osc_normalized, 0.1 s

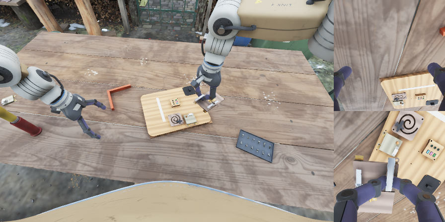R 450 -141 162, -1 0 -100, 77 64 -1, 0, tips 0 -7 144, 0 4 145. L 361 266 121, 4 -35 -93, 100 8 1, 115, tips 0 66 146, 0 -66 147. Base. Head 0 57. Camera 91 2 612, 54 0 -84, 0 -100 0

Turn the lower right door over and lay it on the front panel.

[-0.005, -0.004, -0.023, -0.005, -0.009, 0.106, 1.00, 0.000, 0.000, 0.000, 0.000, 0.000, 0.000, -0.018, 0.033, -0.002, 0.052, 0.039, 0.101, -0.83, 0.000, 0.000, 0.000, 0.000, 0.000, 0.000, 0.000, 0.000, 0.000, 0.000, 0.000]
